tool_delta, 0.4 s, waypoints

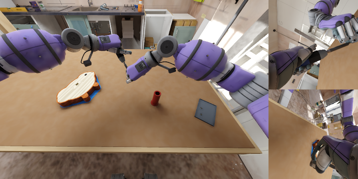R -12 329 346, -29 83 47, -80 6 -59, 0, tips 17 39 106, 19 51 108, 7 45 63, -10 43 56. L -68 248 467, 31 75 58, -88 46 -12, 0, tips 63 -97 79, 20 -30 76, 5 -28 63, -11 -27 56. Base. Head 0 50. Camera 1255, 0 77 64, 100 0 0

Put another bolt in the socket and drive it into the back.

R499499500500500500500t504516490i503486490m500500501r500499501 L500500499500500500501t501501501i500499492m500497495r500497496 B500500500
